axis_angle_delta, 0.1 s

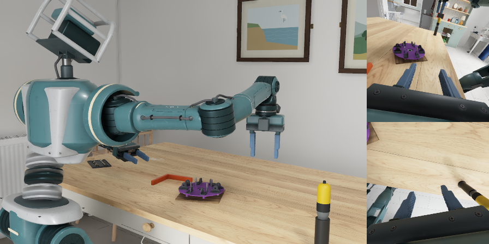R 411 -487 251, 0 0 -100, 41 -91 0, 60. L 448 136 124, 0 -97 -26, -100 0 1, 54. Base. Camera -727 -1207 543, 72 68 -14, 68 -73 0

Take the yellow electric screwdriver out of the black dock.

right position: -0.9 -5.4 -0.3; rotation: -0.96 0.11 -0.26 0.3
left position: 0.0 0.0 0.0; rotation: 0.89 0.33 0.31 0.1
